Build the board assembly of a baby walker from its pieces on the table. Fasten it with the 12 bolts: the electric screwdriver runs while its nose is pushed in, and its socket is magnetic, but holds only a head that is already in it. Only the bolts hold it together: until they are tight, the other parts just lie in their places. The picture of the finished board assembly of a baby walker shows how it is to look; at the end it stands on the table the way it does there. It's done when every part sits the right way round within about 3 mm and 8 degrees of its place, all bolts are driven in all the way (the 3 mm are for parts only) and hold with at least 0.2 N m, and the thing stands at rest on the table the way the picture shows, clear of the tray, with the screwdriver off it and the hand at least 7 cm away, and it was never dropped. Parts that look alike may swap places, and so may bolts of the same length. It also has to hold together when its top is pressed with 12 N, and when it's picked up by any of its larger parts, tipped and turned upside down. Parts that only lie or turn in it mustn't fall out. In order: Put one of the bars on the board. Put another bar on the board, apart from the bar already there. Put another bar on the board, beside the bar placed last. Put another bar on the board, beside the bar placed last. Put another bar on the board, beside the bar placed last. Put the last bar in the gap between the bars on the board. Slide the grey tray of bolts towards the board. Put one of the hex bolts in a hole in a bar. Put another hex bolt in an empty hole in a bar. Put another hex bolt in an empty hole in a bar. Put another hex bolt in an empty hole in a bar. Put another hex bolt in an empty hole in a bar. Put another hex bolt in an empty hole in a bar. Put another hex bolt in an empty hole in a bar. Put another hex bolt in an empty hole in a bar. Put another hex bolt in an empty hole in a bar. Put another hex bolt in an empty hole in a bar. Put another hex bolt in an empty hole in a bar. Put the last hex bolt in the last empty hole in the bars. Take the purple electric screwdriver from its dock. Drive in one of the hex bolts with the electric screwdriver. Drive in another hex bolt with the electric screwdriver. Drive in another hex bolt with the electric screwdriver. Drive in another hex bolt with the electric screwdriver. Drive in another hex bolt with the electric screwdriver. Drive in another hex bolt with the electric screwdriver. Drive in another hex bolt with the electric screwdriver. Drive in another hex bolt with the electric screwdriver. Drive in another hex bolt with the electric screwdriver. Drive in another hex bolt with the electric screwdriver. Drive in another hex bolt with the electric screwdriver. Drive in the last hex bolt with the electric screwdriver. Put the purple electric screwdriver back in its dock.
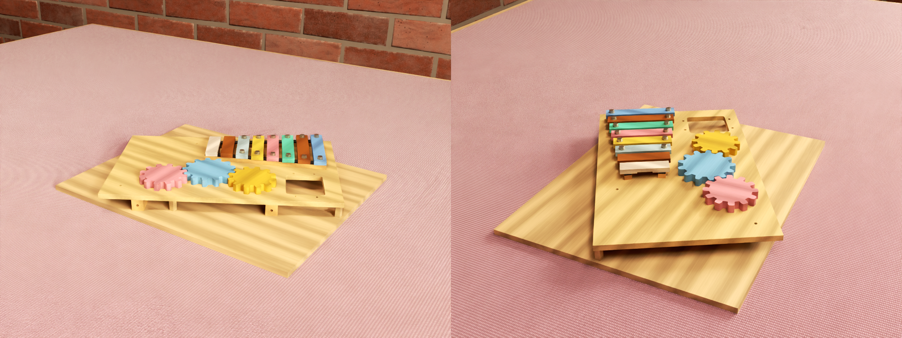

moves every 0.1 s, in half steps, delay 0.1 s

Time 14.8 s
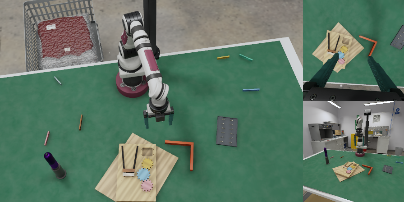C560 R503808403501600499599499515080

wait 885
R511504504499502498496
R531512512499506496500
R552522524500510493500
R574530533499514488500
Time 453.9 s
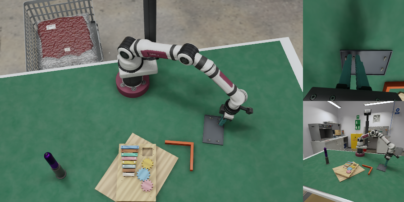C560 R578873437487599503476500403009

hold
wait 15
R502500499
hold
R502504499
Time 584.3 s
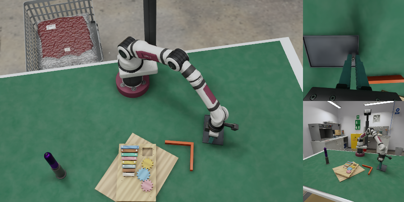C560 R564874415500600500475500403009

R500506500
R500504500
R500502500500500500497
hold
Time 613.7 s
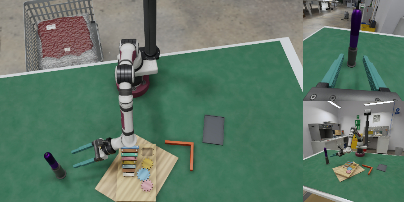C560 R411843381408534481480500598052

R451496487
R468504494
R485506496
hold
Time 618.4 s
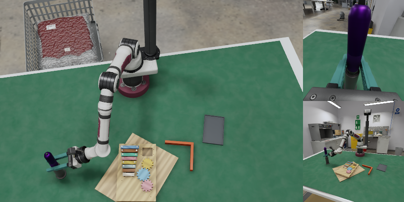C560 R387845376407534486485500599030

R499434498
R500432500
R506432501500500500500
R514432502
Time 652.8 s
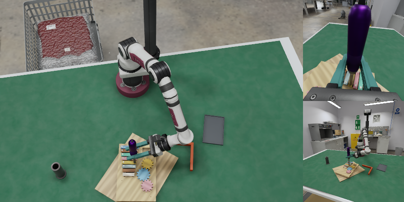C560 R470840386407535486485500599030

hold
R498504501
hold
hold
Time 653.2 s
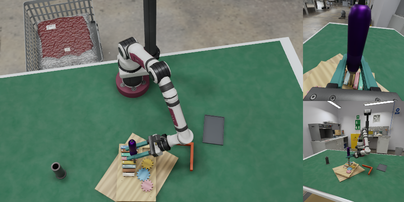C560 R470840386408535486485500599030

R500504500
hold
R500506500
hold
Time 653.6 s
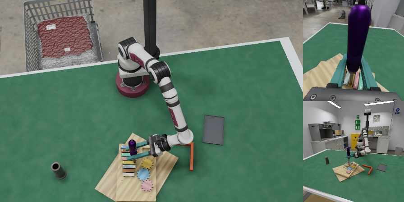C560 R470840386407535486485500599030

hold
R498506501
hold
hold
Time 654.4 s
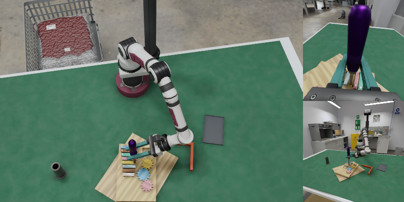C560 R470840386407535486485500599030

hold
hold
hold
hold
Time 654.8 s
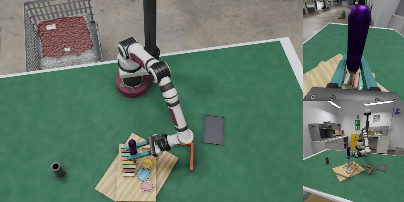C560 R470839386407535486485500599030

hold
R500502500500498500500
R502502499500492500500
R500500497500492500500
hold
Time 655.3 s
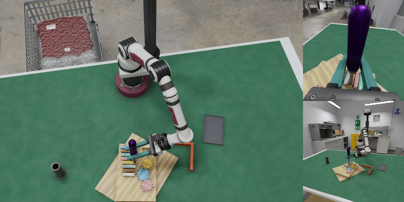C560 R470839386408535482481500598030

R500498500
hold
R500496500
R500492500
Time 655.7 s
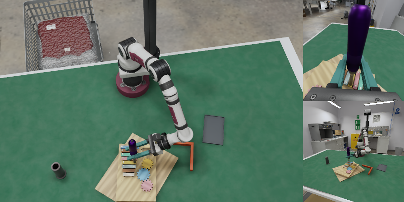C560 R470839386408535482481500598030

R500490500
hold
hold
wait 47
R501496504
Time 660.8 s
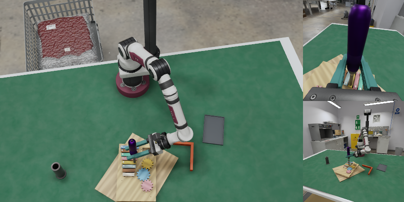C560 R470838386408535482481500598030

R501488514500502500500
R501488522499504498500
R501498522499506498500
R500504517
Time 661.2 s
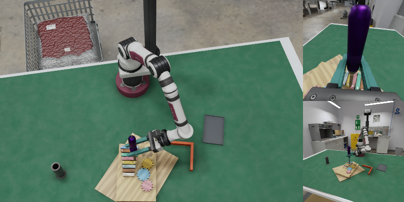C560 R470836389408536483482501598030

R502504509
hold
hold
hold
hold
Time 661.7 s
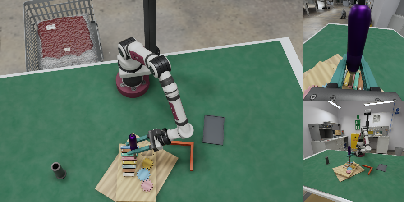C560 R470837391408536484484501599030

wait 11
R501498502501502502500
R501498502501504502500
hold
hold
hold
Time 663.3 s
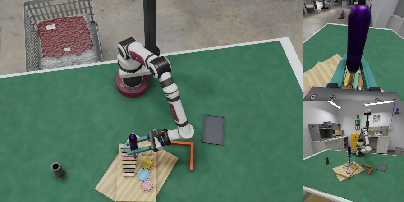C560 R470837391407535486485500599030

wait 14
R500502500
R500504500
R500504500
R500506500
R500508500
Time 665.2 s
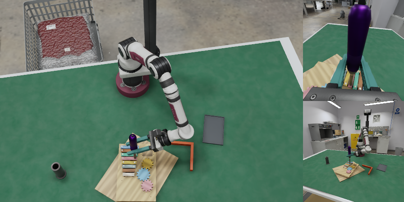C560 R470837391407535486485500599030

hold
R500506500
hold
hold
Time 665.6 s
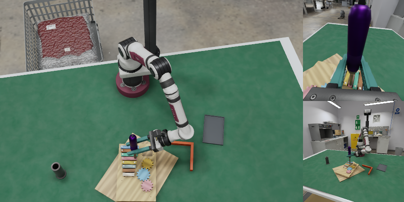C560 R470838391407535486485500599030

R500504500
hold
R500504500
hold
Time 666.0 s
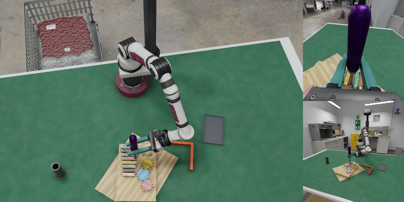C560 R470838391407535486485500599030

R500504500
hold
R500504500
hold
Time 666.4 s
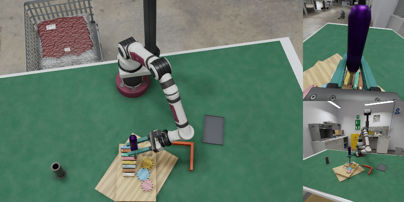C560 R470838391407535486485500599030

hold
R500504500
hold
hold
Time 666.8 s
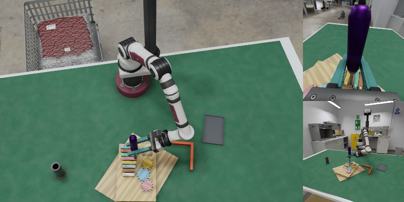C560 R470839391407535486485500599030

R500504500
hold
hold
hold
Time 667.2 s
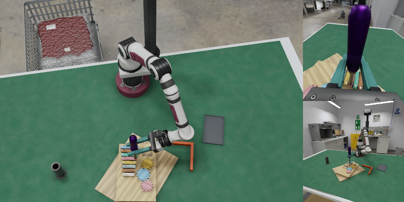C560 R471839391407535486485500599030

R500504500
hold
hold
R500504500
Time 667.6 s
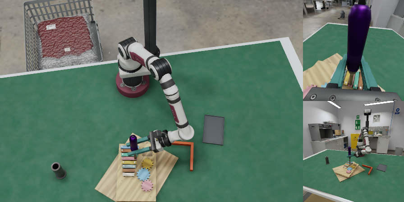C560 R471839391407535486485500599030

hold
hold
hold
R500504500
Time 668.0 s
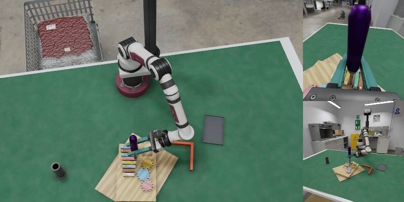C560 R471839391407535486485500599030

hold
hold
R500504500
hold
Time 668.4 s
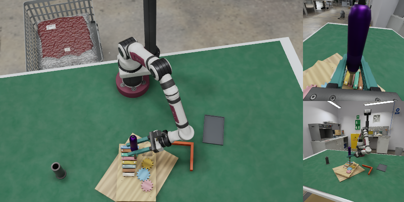C560 R471839391407535486485500599030

hold
R500504500
hold
hold
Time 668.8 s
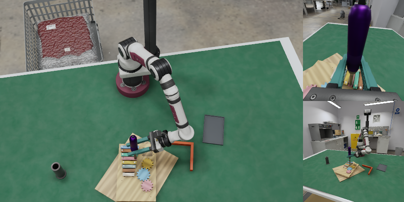C560 R471839391407535486485500599030

R500504500
hold
R498504501
hold
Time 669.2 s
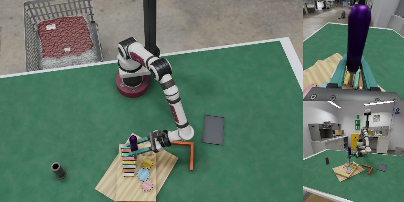C560 R471840391407535485484500599030

hold
R500504500
hold
R500506500
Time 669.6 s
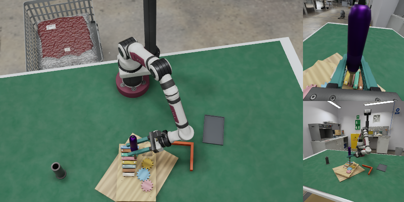C560 R470840391407535486485500599030

hold
hold
R498506501
hold
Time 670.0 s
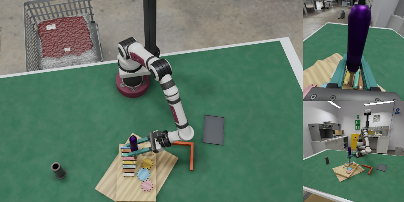C560 R470840391407535486485500599030

R500500500500500500500
hold
R500502500
hold
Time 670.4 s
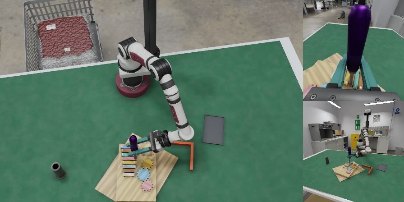C560 R471840391407535486485500599030

hold
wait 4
R500502500500498500500
R502500499500494500500
R502500499500492500500
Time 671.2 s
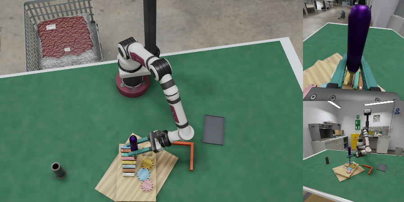C560 R471839391407535485484500599030

R500500500
R500498500
R500498500
R500496500
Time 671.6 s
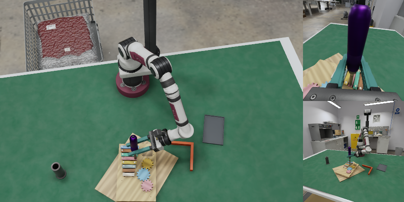C560 R471839390408534482481500598030

R500492500
R500490500
hold
hold
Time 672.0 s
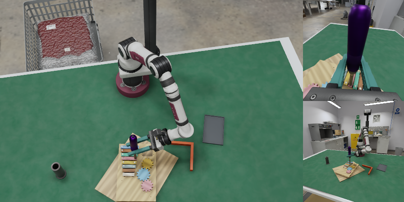C560 R471838390408535482481500598030

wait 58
R500494507
R502486516499504498500
R503490520
R502502523499506498500
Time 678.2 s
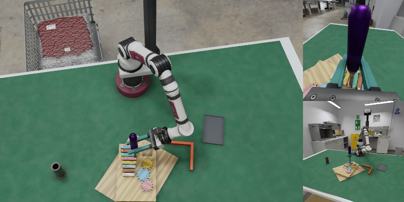C560 R471836392408535483482500598030

R502506516
R502502506
hold
hold
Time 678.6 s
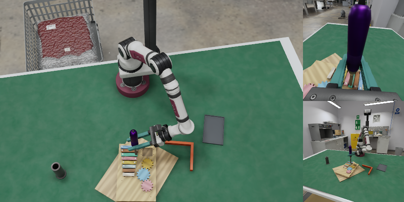C560 R471837395408536485484501599030

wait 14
R500498500503498500500
R500498497503496500500
R500498497500496500500
R500498500500498500500
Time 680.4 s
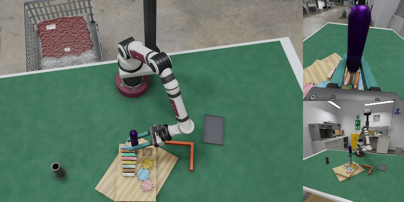C560 R471837395408536484483500598030

hold
R500500500
hold
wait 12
R500502500
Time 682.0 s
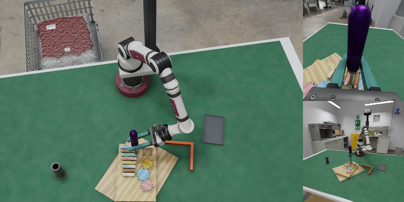C560 R471837395408536483482500598030

R500504500
R500506500
R500506500
R500506500
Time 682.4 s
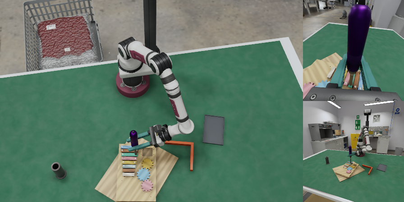C560 R471838395408535483482500598030

R500506500
R500506500
hold
hold
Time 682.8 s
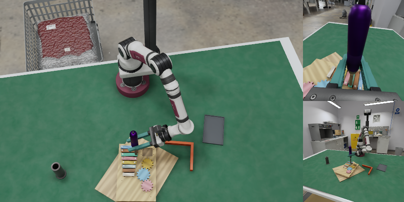C560 R471838395408535483482500598030

hold
R500504500
hold
R500504500
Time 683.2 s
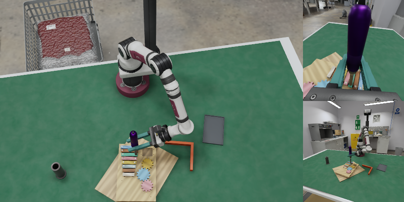C560 R471838395408535483482500598030

hold
hold
R500504500
hold
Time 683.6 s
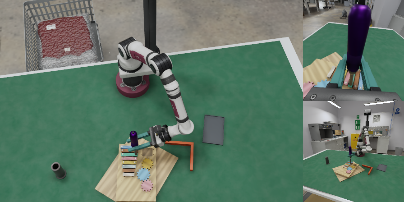C560 R471838395408535483482500598030

hold
R500504500
hold
hold
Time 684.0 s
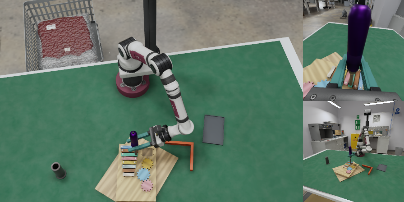C560 R471839395408535483482500598030

R500504500
hold
hold
R500504500
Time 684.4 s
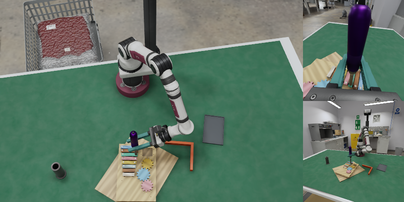C560 R471839395408535483482500598030

hold
hold
R500504500
hold
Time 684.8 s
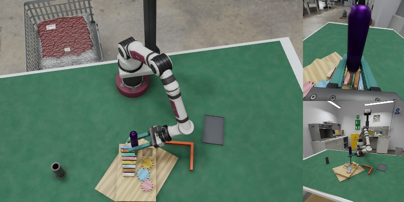C560 R471839395408535483482500598030

hold
R500504500
hold
hold
